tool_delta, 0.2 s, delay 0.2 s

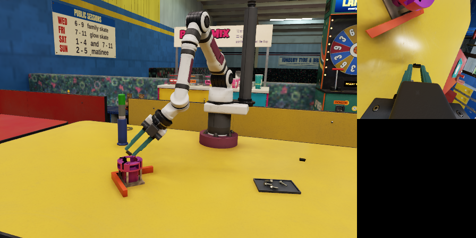R -157 295 884, -68 73 8, -73 -68 3, 21. Camera 340, 0 20 98, 100 -2 0

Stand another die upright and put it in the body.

R509499496500501535496
